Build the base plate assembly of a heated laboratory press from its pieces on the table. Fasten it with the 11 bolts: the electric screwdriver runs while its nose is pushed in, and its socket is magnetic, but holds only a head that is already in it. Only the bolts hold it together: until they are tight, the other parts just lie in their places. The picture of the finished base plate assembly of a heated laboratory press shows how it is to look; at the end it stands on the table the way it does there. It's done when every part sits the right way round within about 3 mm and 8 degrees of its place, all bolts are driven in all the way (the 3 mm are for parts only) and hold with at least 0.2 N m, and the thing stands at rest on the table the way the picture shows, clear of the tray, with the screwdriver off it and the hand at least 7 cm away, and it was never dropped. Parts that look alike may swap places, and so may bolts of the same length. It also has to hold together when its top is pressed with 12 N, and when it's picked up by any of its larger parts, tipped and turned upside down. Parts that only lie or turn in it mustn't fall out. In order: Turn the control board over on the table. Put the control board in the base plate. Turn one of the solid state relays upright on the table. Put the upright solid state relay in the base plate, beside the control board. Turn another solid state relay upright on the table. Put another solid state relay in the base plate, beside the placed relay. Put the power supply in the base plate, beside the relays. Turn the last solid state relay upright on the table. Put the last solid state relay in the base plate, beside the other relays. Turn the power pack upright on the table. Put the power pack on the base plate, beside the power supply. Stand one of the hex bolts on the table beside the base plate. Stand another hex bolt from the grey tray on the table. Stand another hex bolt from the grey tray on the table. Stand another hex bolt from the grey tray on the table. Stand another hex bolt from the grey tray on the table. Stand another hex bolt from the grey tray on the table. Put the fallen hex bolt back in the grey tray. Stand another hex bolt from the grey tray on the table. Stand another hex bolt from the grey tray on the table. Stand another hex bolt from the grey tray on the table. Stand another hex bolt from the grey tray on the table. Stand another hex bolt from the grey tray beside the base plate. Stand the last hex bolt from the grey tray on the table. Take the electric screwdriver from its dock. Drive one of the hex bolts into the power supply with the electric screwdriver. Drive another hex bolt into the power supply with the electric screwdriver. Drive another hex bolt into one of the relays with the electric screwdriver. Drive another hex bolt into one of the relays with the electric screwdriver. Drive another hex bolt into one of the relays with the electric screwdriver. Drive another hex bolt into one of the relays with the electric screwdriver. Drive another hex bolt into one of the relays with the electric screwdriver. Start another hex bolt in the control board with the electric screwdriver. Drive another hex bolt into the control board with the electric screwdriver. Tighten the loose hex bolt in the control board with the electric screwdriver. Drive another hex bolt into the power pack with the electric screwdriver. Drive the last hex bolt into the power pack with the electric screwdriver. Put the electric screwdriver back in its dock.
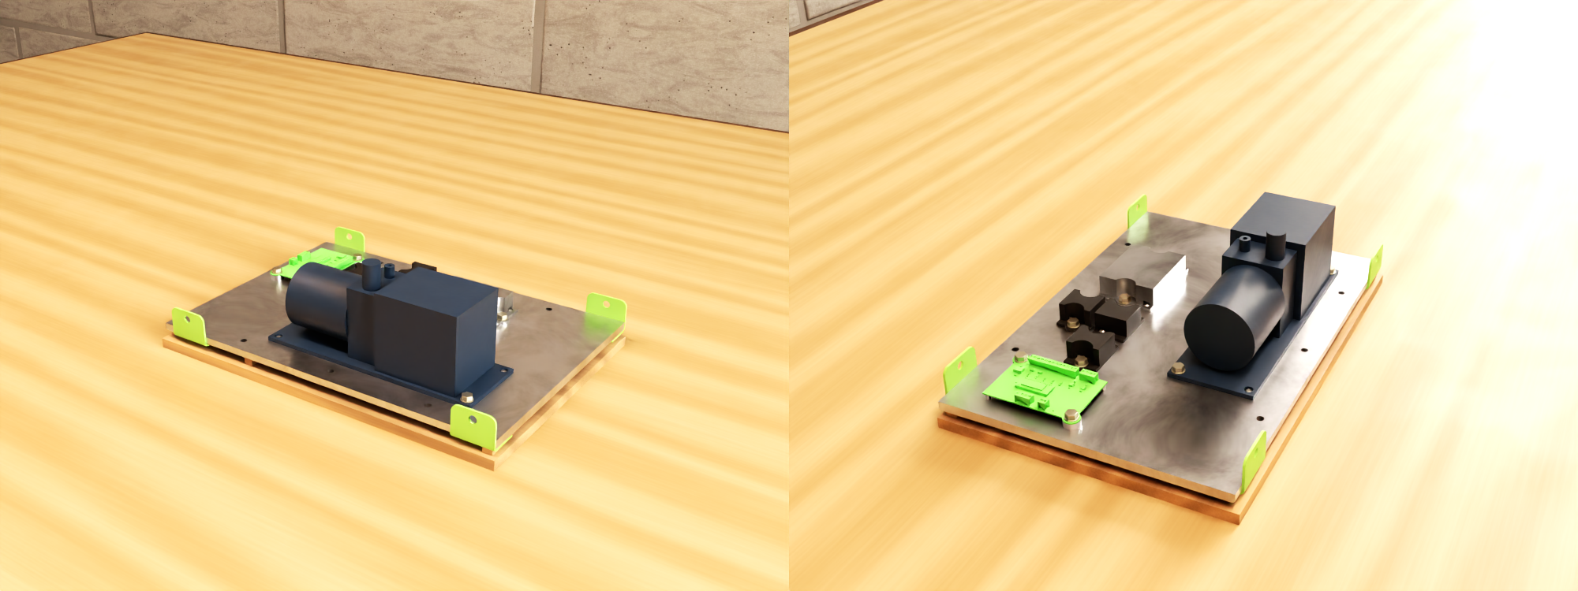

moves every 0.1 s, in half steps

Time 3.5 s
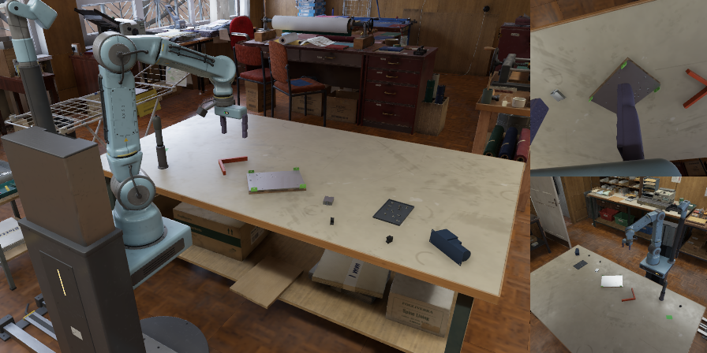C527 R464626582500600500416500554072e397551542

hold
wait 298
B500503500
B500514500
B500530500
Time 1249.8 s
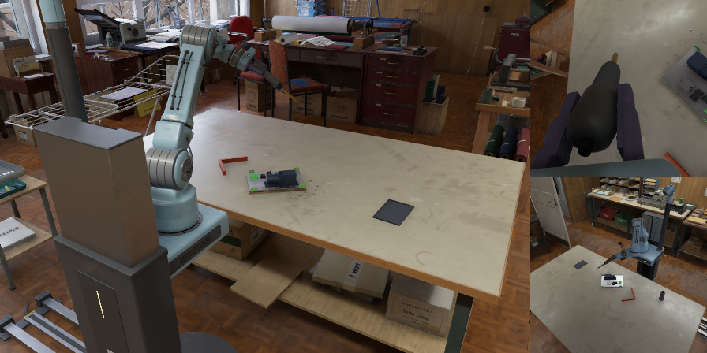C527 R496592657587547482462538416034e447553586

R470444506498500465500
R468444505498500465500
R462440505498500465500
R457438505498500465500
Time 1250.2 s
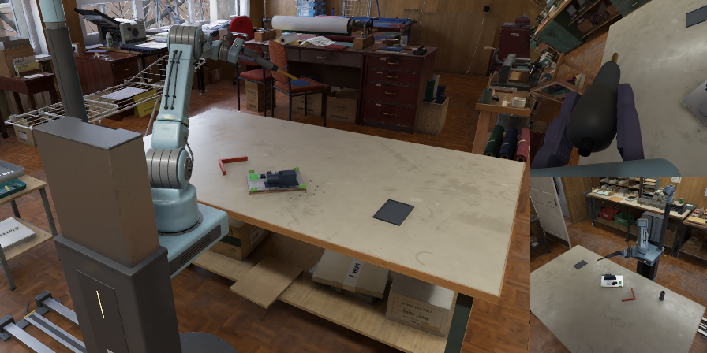C527 R488579659596522482473545415034e437553588

R455440505498500465500
R451440507500500464500
R446440509500500464500
R443440508498500465500
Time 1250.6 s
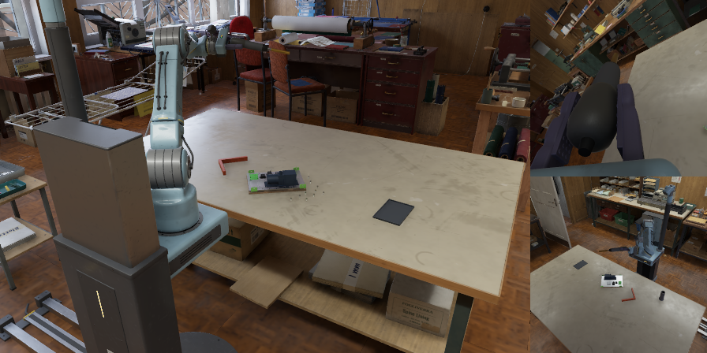C527 R477566660598496482486550414034e426554589

R441440506498500465500
R437440508498500465500e453512506
R431440508497500463500
R429444509498500465500
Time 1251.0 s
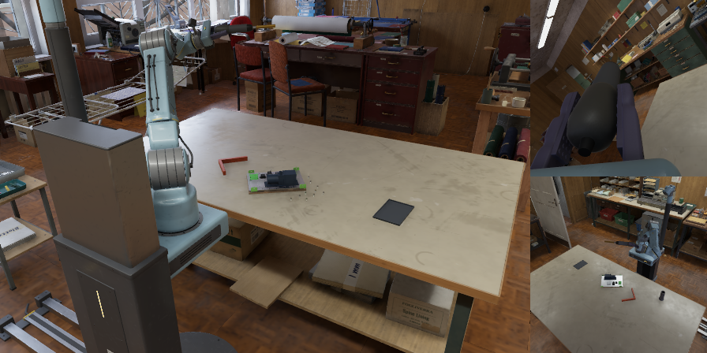C527 R462553662594470482500550414034e415556590

R424442508498500465500e434524507
R422444509498500465500
R418446508498500465500e432530505
R418448508499500467500
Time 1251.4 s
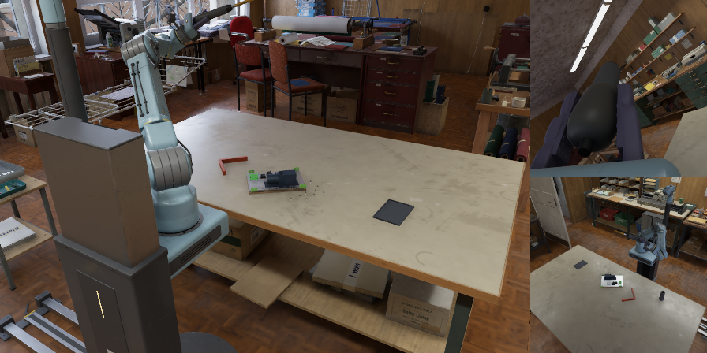C527 R447543664584449482511548413034e401562592

R418454508499500468500
R434462505499500473500e457526505
R455474504499500479500
R471484502500500487500
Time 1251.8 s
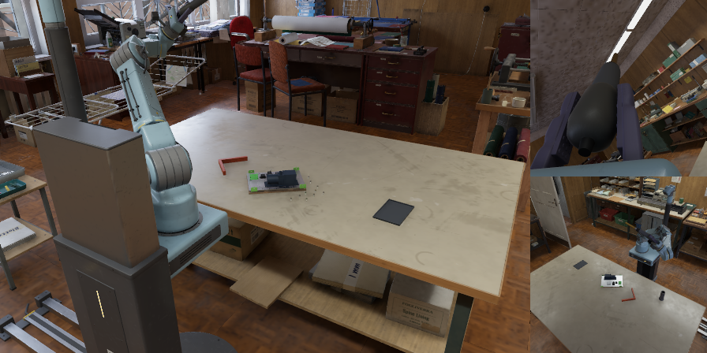C527 R431534665572432483521544413034e392567592

R490494501
hold
hold
R502498499
hold
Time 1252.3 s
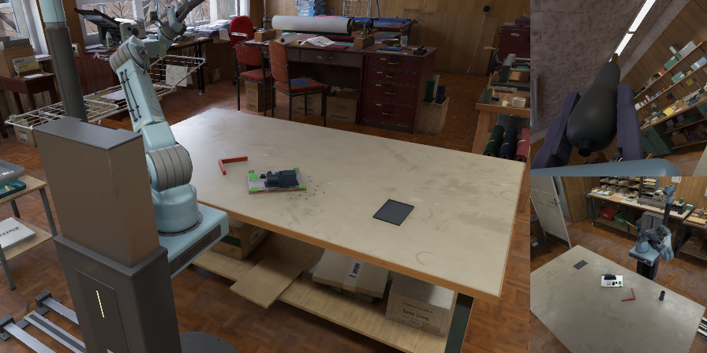C527 R431534665571432483521544413034e391568593

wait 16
R502500499
R512504498501500502500
R527512497501500508500
R550526497500498517500
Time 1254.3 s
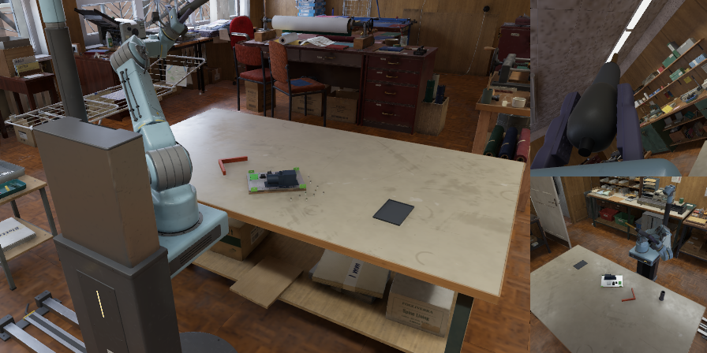C527 R434535665573434483519545413034e392567592

R571538496498498524500
R579546495497498529500
R582550496499498532500
R580554497499498532500
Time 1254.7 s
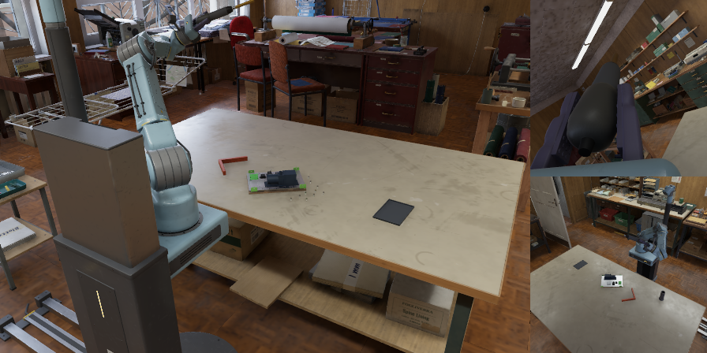C527 R450545664586452485511546412034e399562591

R582558496499498532500e552476498
R577560496499498532500
R575564495499498534500
R569564497499498534500
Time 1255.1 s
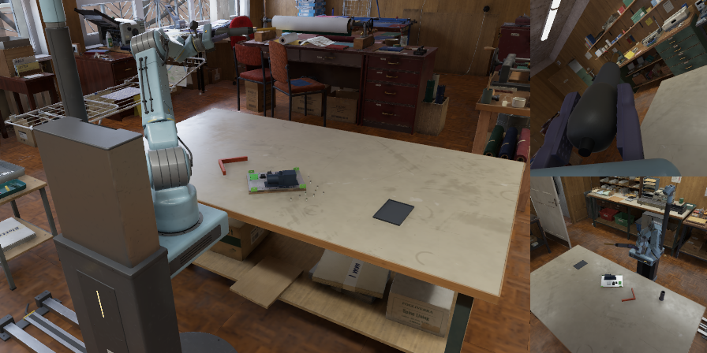C527 R467559663596475487500547412034e410557590

R566564495498498535500
R564566494498498535500
R559564494499498534500
R554566496499498534500
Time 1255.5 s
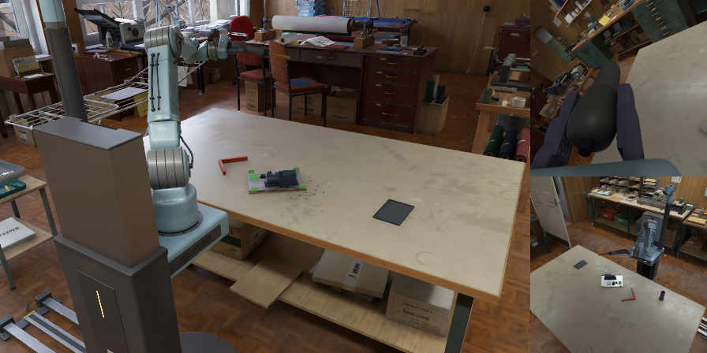C527 R481574662599502488489544411034e421554589

R551564494499498534500
R546564492499498534500e555494493
R542564493498498535500
R540564492498498535500
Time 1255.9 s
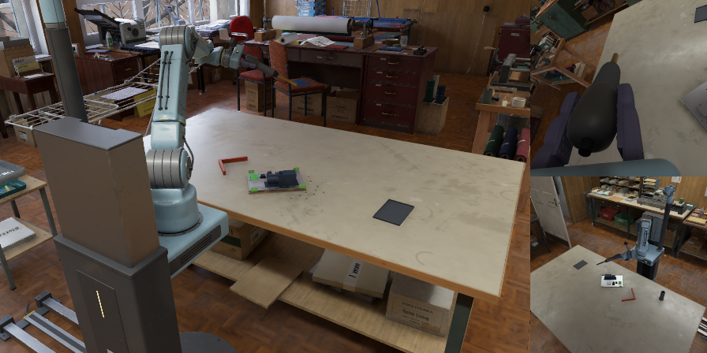C527 R491589661595529490478538410034e432553588

R533560492499498534500
R530558494499498534500
R525558493499498534500
R523558492498498535500
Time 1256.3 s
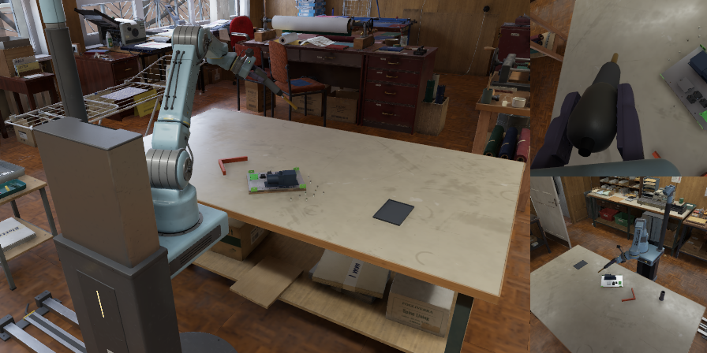C527 R498603660584554491471530409034e442553587

R518554491498498535500
R516552492500498536500
R512548492499498534500
R509544490498498535500
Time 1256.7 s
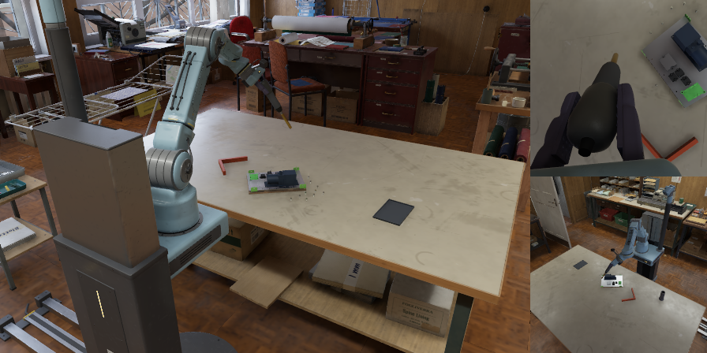C527 R502614658566575491465520408034e452554586

R507540491498498535500
R505536490499500534500
R501534491499500534500
R501532491499498534500
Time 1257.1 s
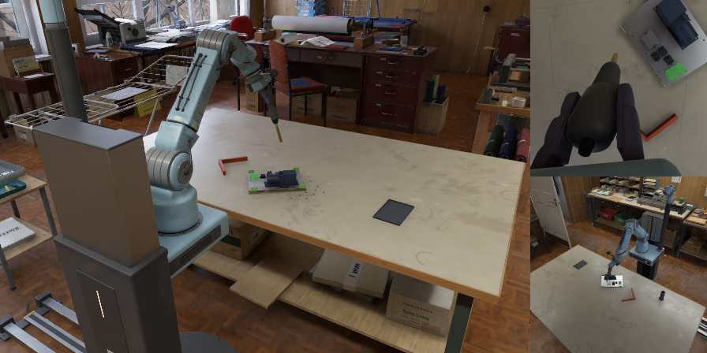C527 R503623656544589490462508408034e461557584

R499532490499498532500
R499542490499498526500
R498560494500498517500
R499572498499500509500e531526508
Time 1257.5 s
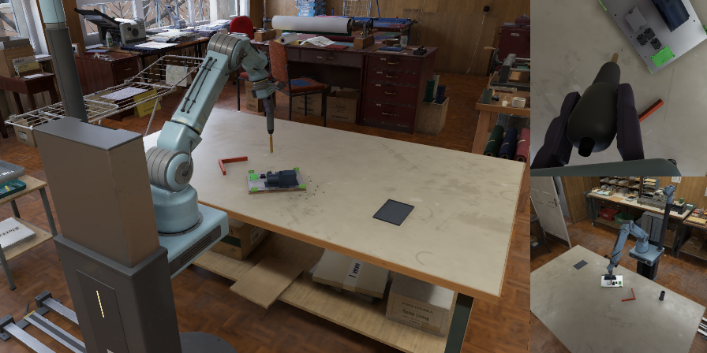C527 R503634654525596490463500407034e469561584

R499576498
R500562500
R500538500
R499516498
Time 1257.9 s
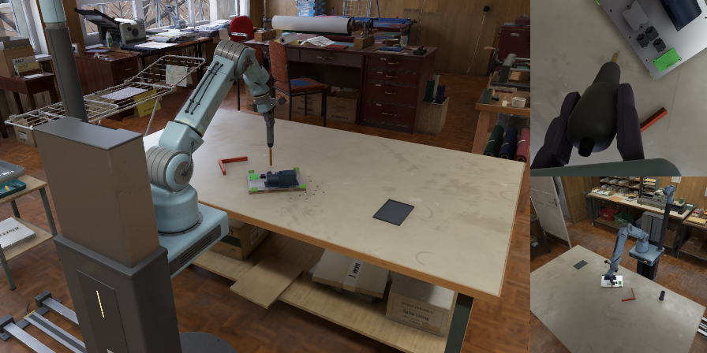C527 R502647654524597490463499407034e473566586

R500504500
hold
hold
hold
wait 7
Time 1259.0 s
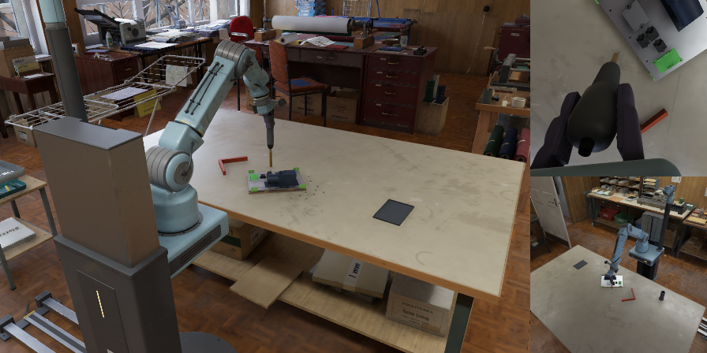C527 R502648654524597490463499407034e473566587

R500498500501500502500
hold
hold
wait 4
R500500500
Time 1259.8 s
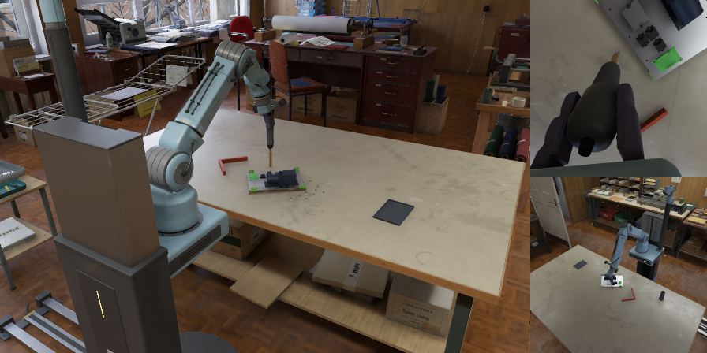C527 R502648654523597490463499407034e473566586

R501504502
R499508504
R499508504
R499508504
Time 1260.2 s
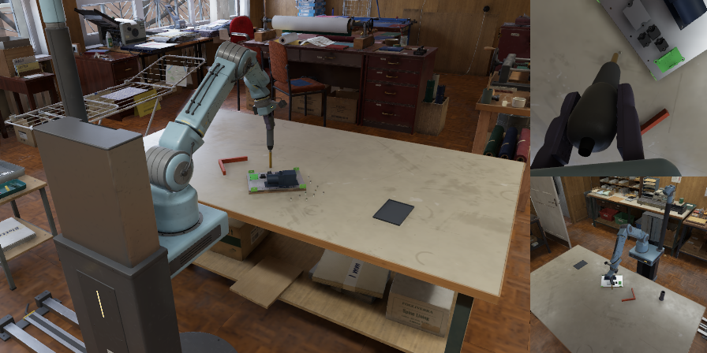C527 R502650655523597490463499407034e473567587

R499508504
R499510504
R499508503
R500506500
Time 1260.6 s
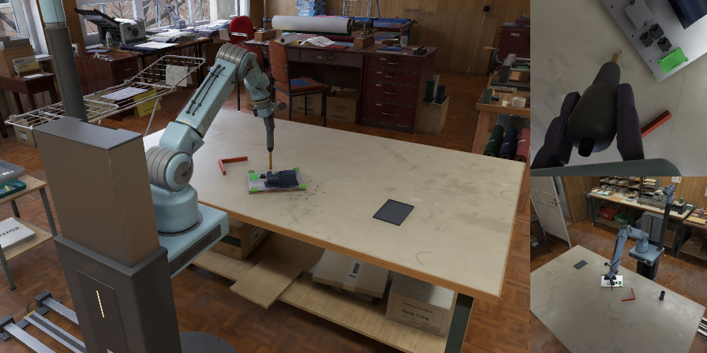C527 R503652656523597490463499407034e474569588

R500504500
R500502500
R498502501
R498502501
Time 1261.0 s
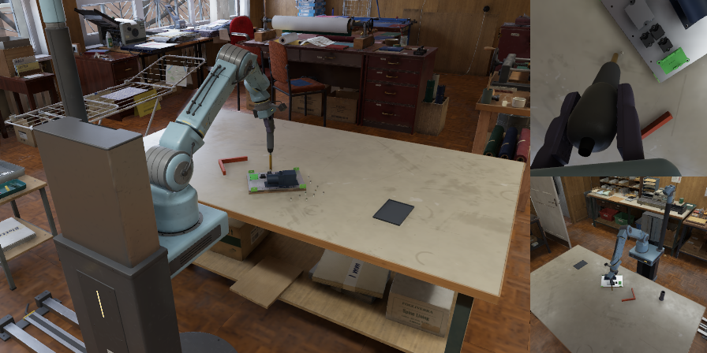C527 R502653656523597490463499407034e474569589

R500504500
R500504500
R500502500
R500498500
hold
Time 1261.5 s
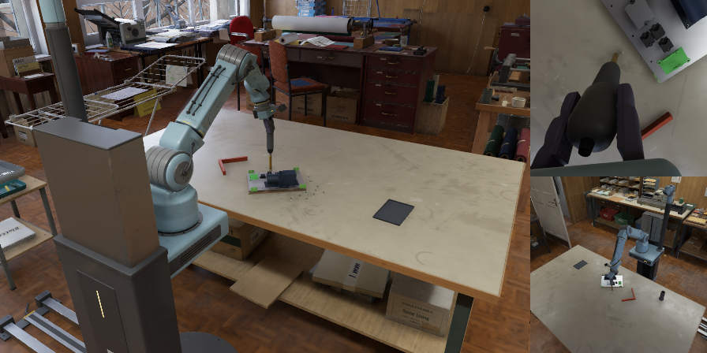C527 R502654656523597490463499407034e474570589

hold
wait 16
R500498500499500498500
R500494500
R500488500
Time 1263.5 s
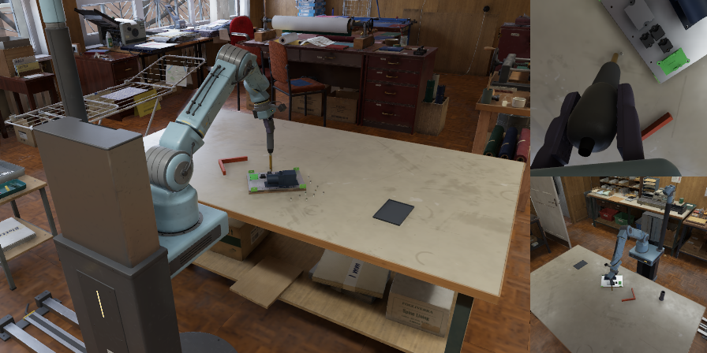C527 R502653656524597489463499407034e474570589

R499482498
R499478496
R498482494
R498486494
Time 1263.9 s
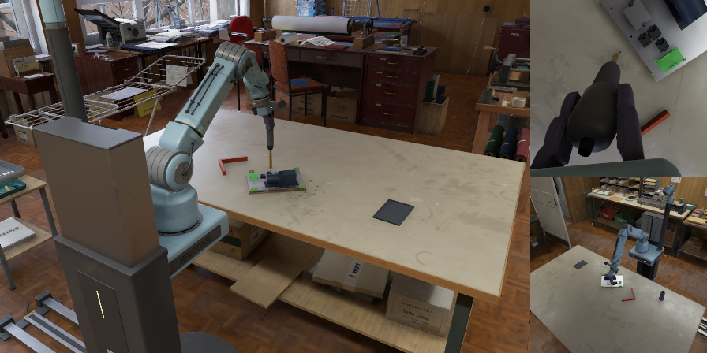C527 R502650655524597489463499407034e473567588

hold
hold
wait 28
R499498498
R498498494
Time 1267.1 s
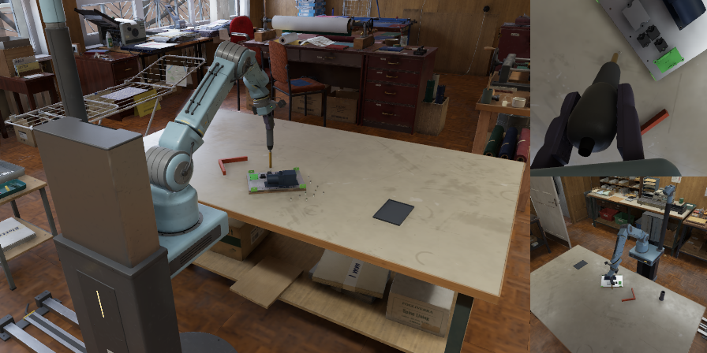C527 R502649654524597489463499407034e473567587

R499500490
R499502490
R499502492
R499500496
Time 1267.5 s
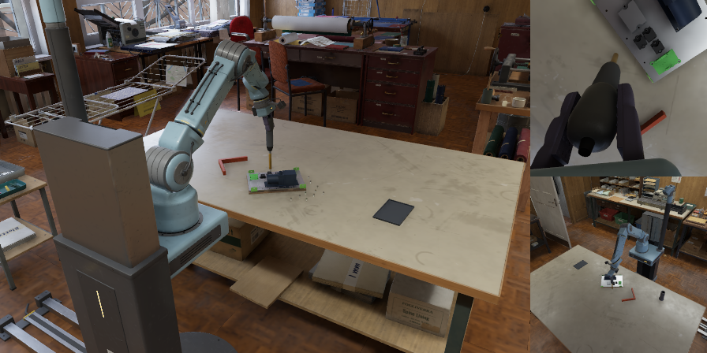C527 R502650653524597489463499407034e473566586

hold
hold
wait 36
R499500498
R499504498
